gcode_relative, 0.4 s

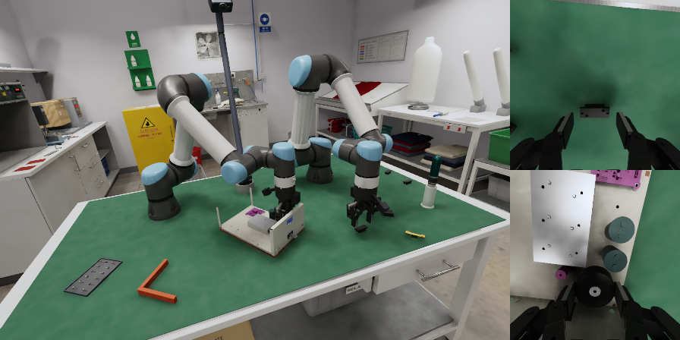R 425 56 819, -1 0 -100, -64 77 0, 54. L 539 314 810, 0 0 -100, 8 -100 0, 61. Camera 1167 -251 1360, -89 24 -38, 29 95 -8

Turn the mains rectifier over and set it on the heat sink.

T1 G91 G1 X-0.8 Y0.3 Z-4.4 A0.0 B0.0 C0.0 S45.0
T2 G91 G1 X-1.5 Y-0.2 Z-15.0
